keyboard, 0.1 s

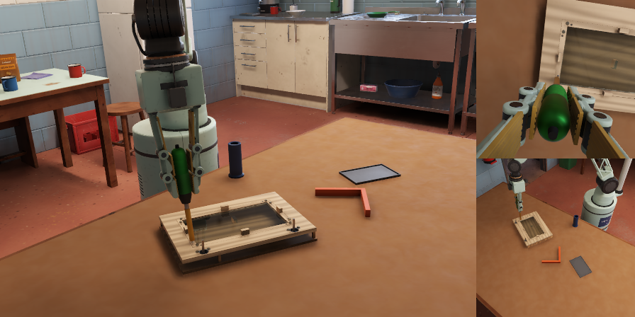R -135 404 955, 5 100 -8, 94 -2 35, 31. Base. Camera 574, -2 35 94, 100 5 0

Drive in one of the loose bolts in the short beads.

> d2 s3 i1 j1 x11
